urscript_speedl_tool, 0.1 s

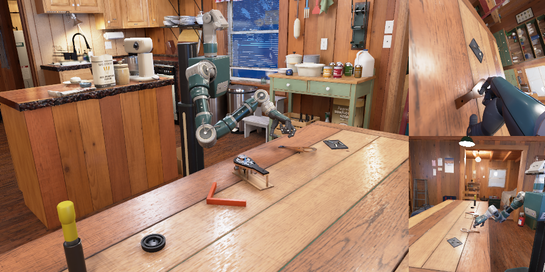R 350 508 1502, -7 90 -43, 98 -1 -17, 31, tips 16 15 107, 16 78 108, 7 43 74, -10 41 66, -21 39 60. Base. Camera 558, -1 30 95, 100 4 0

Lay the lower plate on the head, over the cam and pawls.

speedl(in_tool([-0.014, 0.029, 0.008, 0.32, 0.43, 0.94]), a=5)
rq_move(173)
set_thumb([0.000, 0.000, 0.000])
set_index([0.000, 0.000, 0.000])
set_middle([0.000, 0.000, 0.000])
set_ring([0.000, 0.000, 0.000])
set_little([0.000, 0.000, 0.000])
set_base([0.000, 0.000, 0.00])
